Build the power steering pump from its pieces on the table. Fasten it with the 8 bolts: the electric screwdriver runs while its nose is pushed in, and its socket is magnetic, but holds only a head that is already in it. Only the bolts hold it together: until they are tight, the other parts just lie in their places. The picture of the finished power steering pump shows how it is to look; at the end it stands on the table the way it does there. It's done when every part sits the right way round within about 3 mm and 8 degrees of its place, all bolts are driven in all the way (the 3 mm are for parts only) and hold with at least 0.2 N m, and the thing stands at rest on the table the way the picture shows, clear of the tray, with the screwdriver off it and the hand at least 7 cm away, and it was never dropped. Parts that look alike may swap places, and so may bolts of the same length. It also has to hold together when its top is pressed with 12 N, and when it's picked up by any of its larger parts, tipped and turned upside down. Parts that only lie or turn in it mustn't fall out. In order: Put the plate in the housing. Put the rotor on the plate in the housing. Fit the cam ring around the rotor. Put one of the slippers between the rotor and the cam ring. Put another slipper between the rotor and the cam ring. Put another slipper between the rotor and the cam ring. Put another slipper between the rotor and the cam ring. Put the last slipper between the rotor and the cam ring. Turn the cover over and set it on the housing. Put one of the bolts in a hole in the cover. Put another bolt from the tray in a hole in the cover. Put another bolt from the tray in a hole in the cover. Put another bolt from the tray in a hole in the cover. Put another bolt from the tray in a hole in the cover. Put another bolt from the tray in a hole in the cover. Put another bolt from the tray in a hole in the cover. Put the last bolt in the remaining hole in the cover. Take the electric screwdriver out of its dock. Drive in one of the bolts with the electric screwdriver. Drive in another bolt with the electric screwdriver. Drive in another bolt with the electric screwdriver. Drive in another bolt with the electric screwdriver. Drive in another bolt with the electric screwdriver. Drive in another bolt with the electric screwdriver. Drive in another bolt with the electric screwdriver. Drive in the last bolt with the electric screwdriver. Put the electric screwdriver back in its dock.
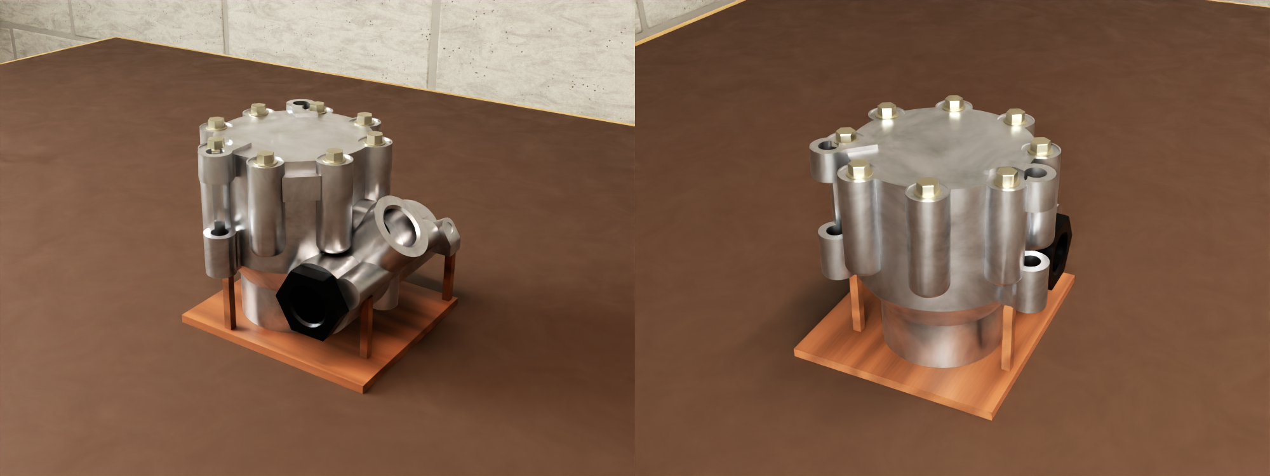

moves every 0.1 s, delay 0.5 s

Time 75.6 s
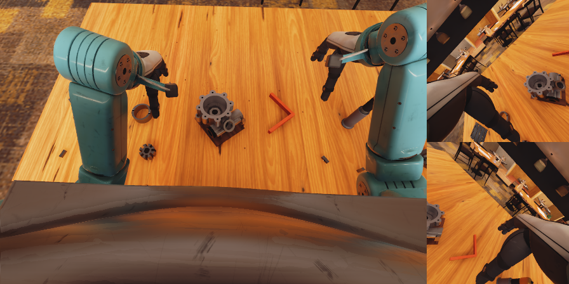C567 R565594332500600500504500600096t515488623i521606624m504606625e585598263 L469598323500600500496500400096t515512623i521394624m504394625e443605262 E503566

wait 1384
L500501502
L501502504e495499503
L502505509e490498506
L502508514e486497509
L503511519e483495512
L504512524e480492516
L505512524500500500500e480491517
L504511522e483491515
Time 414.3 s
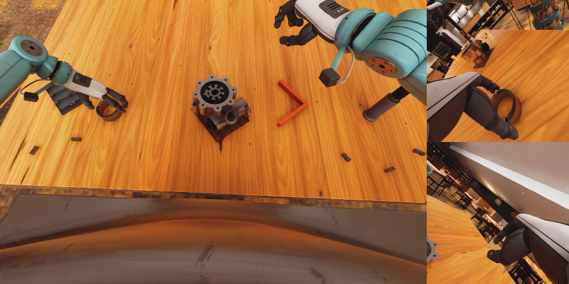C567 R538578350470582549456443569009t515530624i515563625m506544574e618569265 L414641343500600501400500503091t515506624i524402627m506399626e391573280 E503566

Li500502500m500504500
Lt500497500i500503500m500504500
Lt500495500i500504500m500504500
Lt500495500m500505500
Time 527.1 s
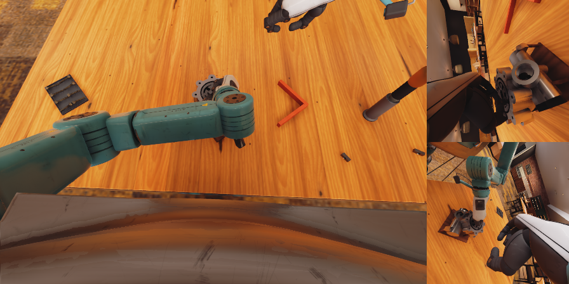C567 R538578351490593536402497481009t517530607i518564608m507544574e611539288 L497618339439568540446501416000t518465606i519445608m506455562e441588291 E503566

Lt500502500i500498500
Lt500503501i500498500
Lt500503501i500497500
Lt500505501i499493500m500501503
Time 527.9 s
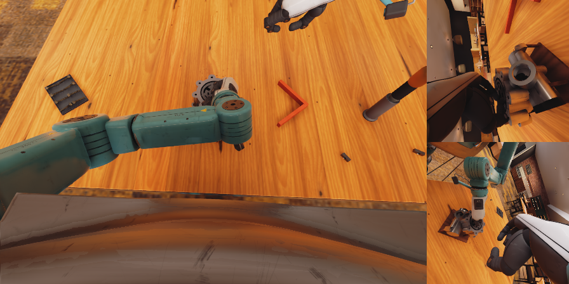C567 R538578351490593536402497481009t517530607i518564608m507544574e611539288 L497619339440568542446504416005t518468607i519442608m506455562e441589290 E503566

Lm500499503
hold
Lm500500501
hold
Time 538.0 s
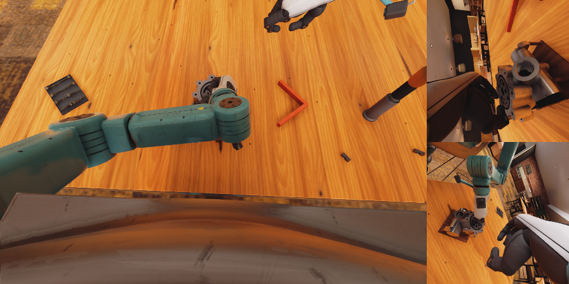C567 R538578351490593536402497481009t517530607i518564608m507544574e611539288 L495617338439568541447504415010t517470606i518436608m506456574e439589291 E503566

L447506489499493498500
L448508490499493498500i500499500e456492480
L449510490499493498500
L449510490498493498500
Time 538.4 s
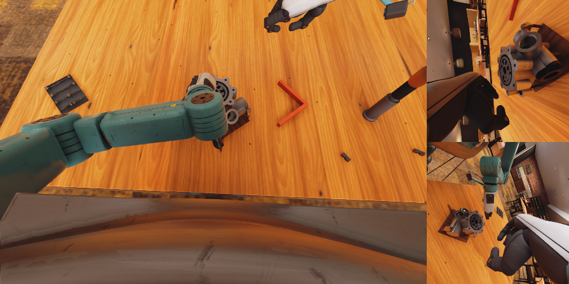C567 R538578351490593536402497481009t517530607i518564608m507544574e611539288 L480614336439571536452503412010t517471606i518436608m506456574e426588289 E503566

L449512490498493498500
L448512491499493498500
L448513491499493498500e462476474
L448515490499493497500t500501500
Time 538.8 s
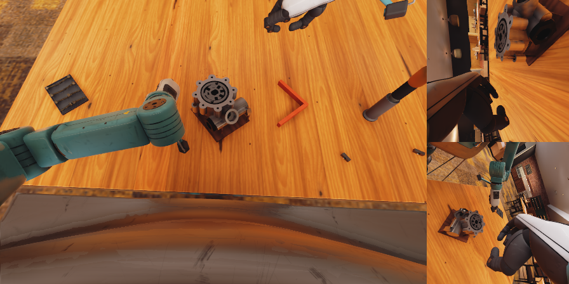C567 R538578351490593536402497481009t517530607i518564608m507544574e611539288 L458616331438573528461503408011t517471606i518435607m506456574e407587281 E503566

L449516490499493497500
L450517491499493497500
L451518491499493497500
L453520492499493498500
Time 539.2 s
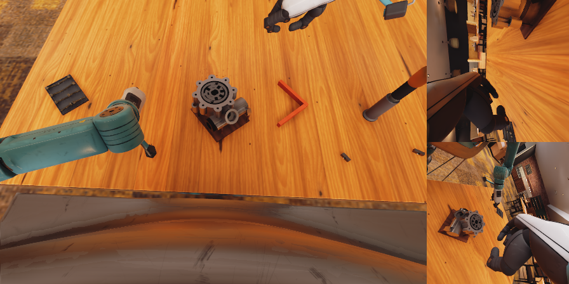C567 R538578351490593536402497481009t517530607i518564608m507544574e611539288 L436621326438576521471502404011t517471606i518434608m506456574e390581270 E503566

L458522492499494498500
L464523493499495498500
L473522494499496498500
L481519496500497498500
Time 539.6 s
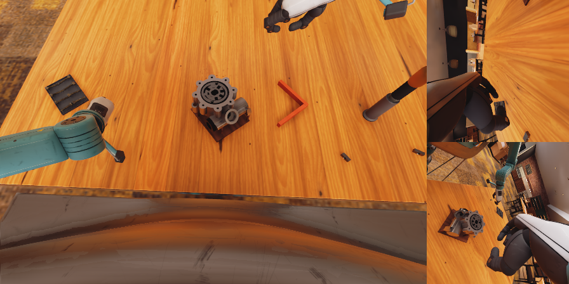C567 R538578351490593536402497481009t517530607i518564608m507544574e611539288 L415628322440579513480502402012t517472606i518434608m506456574e376569259 E503566

L489514498
L494510499
hold
L500502500
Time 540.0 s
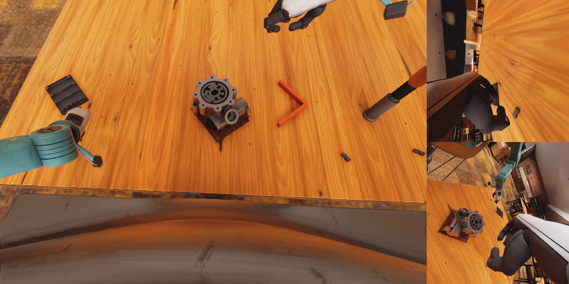C567 R538578351490593536402497481009t517530607i518564608m507544574e611539288 L397637319442581507489501401012t517472606i518434608m506456574e371561253 E503566

hold
hold
hold
hold
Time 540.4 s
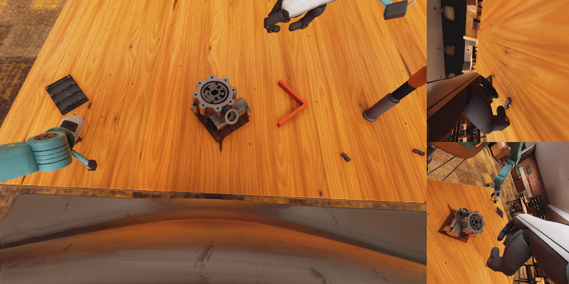C567 R538578351490593536402497481009t517530607i518564608m507544574e611539288 L391644317443582505492501400012t517472606i518434608m506456574e371561252 E503566

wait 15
L500503500
L500506500
L500510499500499500500e503505504
L500511499
L500509500
L500507500
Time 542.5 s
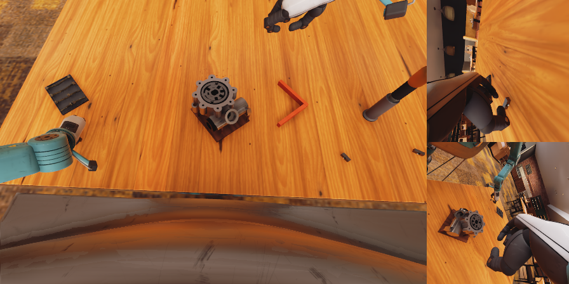C567 R538578351490593536402497481009t517530607i518564608m507544574e611539288 L391644318443582505492501400012t517472606i518434608m506456574e371562252 E503566

hold
hold
L500501499499500500500
Li499499500
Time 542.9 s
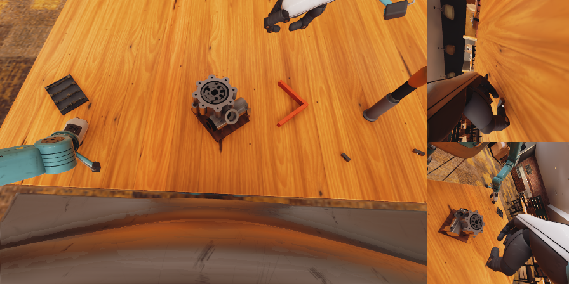C567 R538578351490593536402497481009t517530607i518564608m507544574e611539288 L391648317443582505492501400012t517472606i518434608m506456574e372564253 E503566

hold
hold
hold
hold
hold
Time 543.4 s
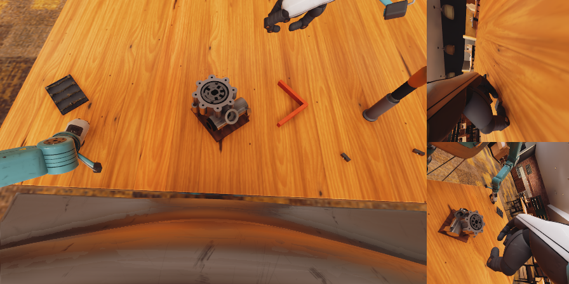C567 R538578351490593536402497481009t517530607i518564608m507544574e611539288 L391649317443582505493501400012t517472606i518435608m506456574e372565253 E503566

Lt501498501i500501501
Lt500495500i500504500
hold
Li500505500
Li500505500
Lt500499500
Lt500498500i500505500
Li501505500
Lt500497500
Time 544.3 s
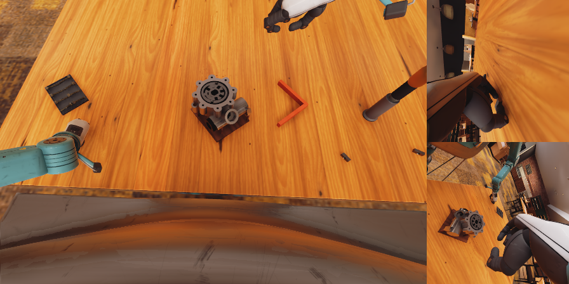C567 R538578351490593536402497481009t517530607i518564608m507544574e611539288 L391649317443582504492500400007t517468606i518436608m506456574e372565253 E503566

Li501505500
Lt501501499i500501499
L499500499t501499498i501503498m500500498
L499498499t501496497i501505497m500500497
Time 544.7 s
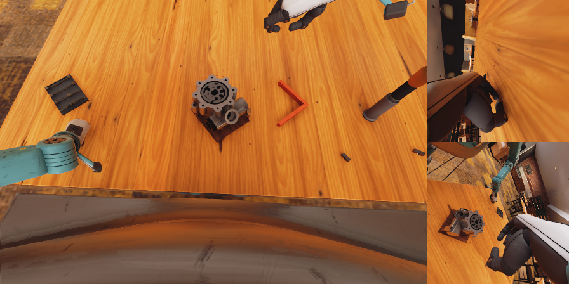C567 R538578351490593536402497481009t517530607i518564608m507544574e611539288 L391649317443582505493500400003t517466606i518441608m506456574e372565253 E503566

L500493500t501495497m500500497
L500489500t500494498i500505498m500500497
L500490500m500500497
L500492500i501506497m500500497
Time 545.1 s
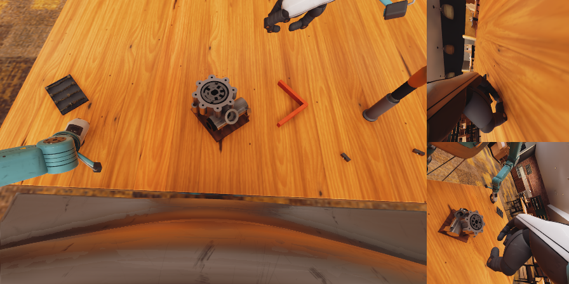C567 R538578351490593536402497481009t517530607i518564608m507544574e611539288 L391649317443582504493500400001t518466606i519443608m506456574e372565253 E503566

Lm500500497
L500498501m500500497
Lm500500497
Lm500500497
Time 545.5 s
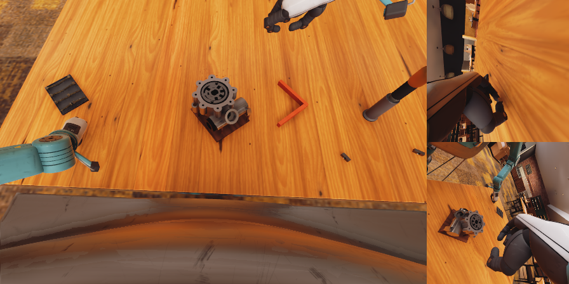C567 R538578351490593536402497481009t517530607i518564608m507544574e611539288 L391646317443582504492500400000t518465605i519444607m506456570e371563252 E503566

hold
Lm500499498
hold
hold
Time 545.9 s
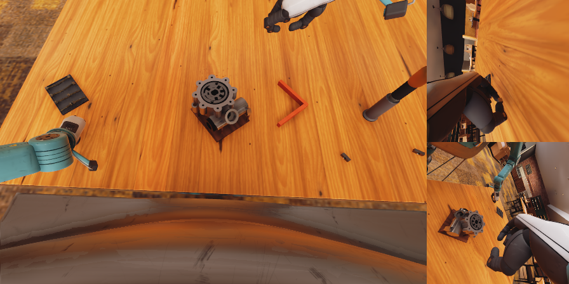C567 R538578351490593536402497481009t517530607i518564608m507544574e611539288 L391644317443582504493500400000t518464606i519444608m507456566e371562252 E503566

Li501507497
hold
hold
hold
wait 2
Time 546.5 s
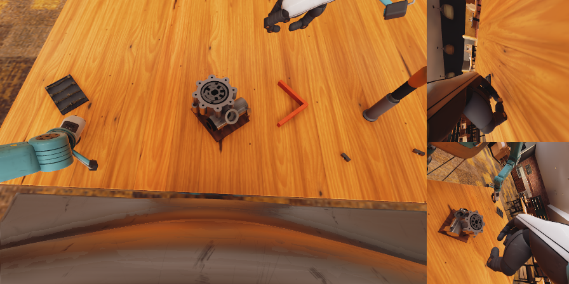C567 R538578351490593536402497481009t517530607i518564608m507544574e611539288 L391644317443582504493500400000t518464606i519444608m507455563e371562252 E503566

hold
hold
hold
hold
hold
hold
hold
hold
hold
hold
hold
hold
Li501507496
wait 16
Lt500495498
hold
hold
L502499500i501506496
L506496501501501498500t500496498
L512492503501503496500t500496499
L518488504501505494500i501505497
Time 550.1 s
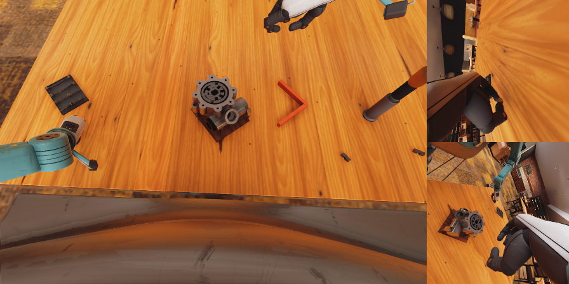C567 R538578351490593536402497481009t517530607i518564608m507544574e611539288 L391644317443582504492500400000t518465606i519444608m507455563e371562252 E503566

L527484506502506492500t500496499
L534479508503507489500
L539478510502508487500
L542478510502509487500
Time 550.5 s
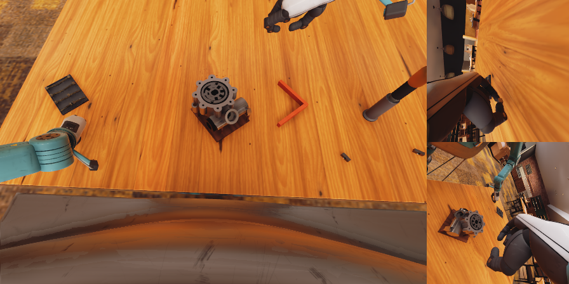C567 R538578351490593536402497481009t517530607i518564608m507544574e611539288 L392644318444582505492501400000t518465606i519444608m507455563e371561252 E503566

L544478511501509486500
L544479511501509486500
L544480512501510486500
L544481512500510486500
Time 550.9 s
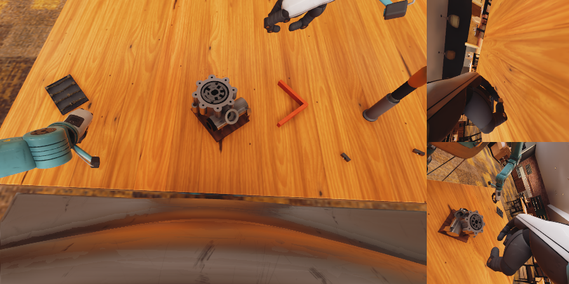C567 R538578351490593536402497481009t517530607i518564608m507544574e611539288 L404637320454588512484505401000t517465606i519444608m507455563e370559253 E503566

L545481512500509486500e506506515
L546482512500509486500
L546484512499509486500
L546486513498509486500
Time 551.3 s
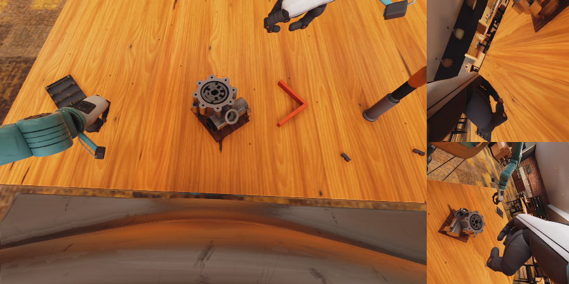C567 R538578351490593536402497481009t517530607i518564608m507544574e611539288 L422628325474595518473511404000t517465606i519444608m507455563e370559255 E503566

L546488513498510486500
L546489513498510486500
L546489513497509486500i501504497
L547490513496509486500
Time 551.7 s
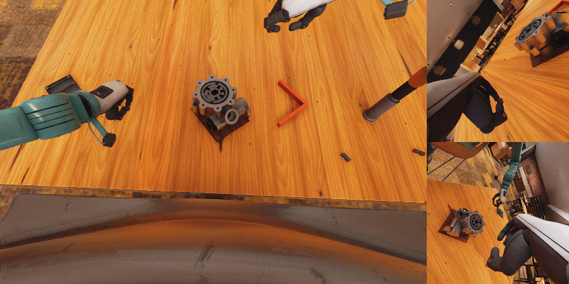C567 R538578351490593536402497481009t517530607i518564608m507544574e611539288 L442620330496598520463517409000t517465607i519444608m507455563e373562261 E503566

L547492513496509486500e523508526
L547494514496509487500
L547496514496509487500
L546500513495509487500
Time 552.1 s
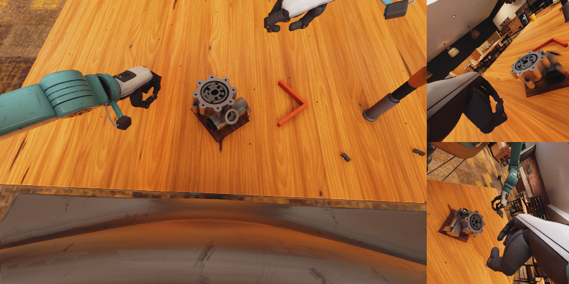C567 R538578351490593536402497481009t517530607i518564608m507544574e611539288 L462615335518597516454523414000t517465607i519444608m507455563e380568269 E503566

L540503512496507489500
L533506510497506491500i501504498
L524509507497505494500
L515509505498503496500t500496498
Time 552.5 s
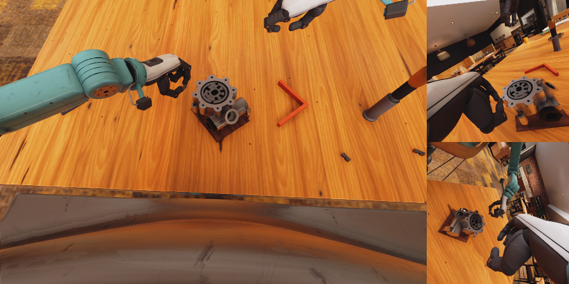C567 R538578351490593536402497481009t517530607i518564608m507544574e611539288 L483612340538592506448527419000t517465607i519444607m507455563e390572280 E503566

L508508503
L504506501500500499500
L501504500
hold
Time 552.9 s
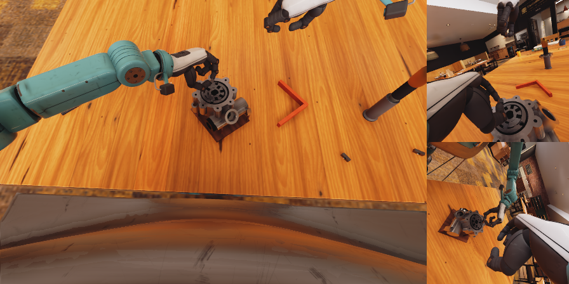C567 R538578351490593536402497481009t517530607i518564608m507544574e611539288 L501612344552585496443531423000t517465606i519444607m507455563e401574289 E503566

hold
hold
hold
hold
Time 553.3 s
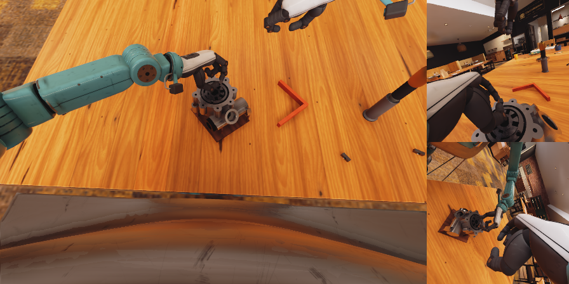C567 R538578351490593536402497481009t517530607i518564608m507544574e611539288 L506616346555583492442531424000t517465606i519444607m507455563e406575292 E503566

hold
hold
Lt501496498
hold
Li500504498
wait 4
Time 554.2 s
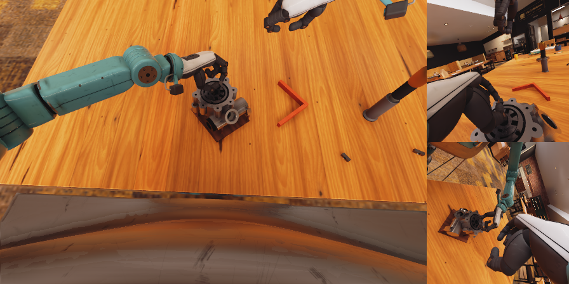C567 R538578351490593536402497481009t517530607i518564608m507544574e611539288 L506616346555583492442531424000t517465606i519444607m507455563e406575292 E503566

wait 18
Lt500496498
hold
hold
hold
hold
hold
